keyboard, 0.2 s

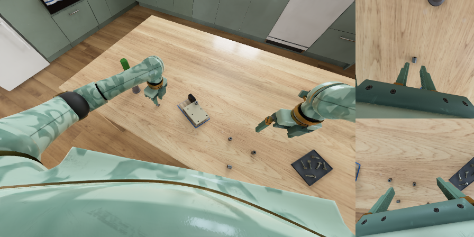R 373 461 180, 0 100 0, 98 0 -19, 110. L -102 543 388, -5 100 3, 55 0 84, 29. Base. Camera 602, 0 89 46, 100 0 0

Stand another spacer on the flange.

L> a4 f16 w1 k1 q3 l2
